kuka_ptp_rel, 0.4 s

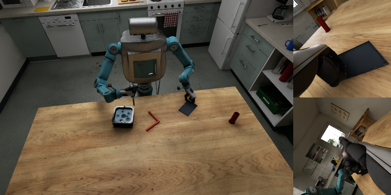R joints 42 31 -22 97 133 -66 35, 448 -88 1095, -63 73 28, 74 67 -7, 0, tips 66 95 79, 21 31 68, 5 32 59. L joints 5 38 -12 129 6 -95 82, 425 333 782, 11 -17 -98, -61 -79 7, 0, tips 18 -41 106, 19 -54 108, 7 -45 63. Torso joints 252. Base. Camera 1310 -114 1902, -66 7 -75, 13 99 -3

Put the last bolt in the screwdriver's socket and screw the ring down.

L: PTP_REL {A1 0.87, A2 0.29, A3 0.85, A4 1.55, A5 1.15, A6 -2.25, A7 -0.55}
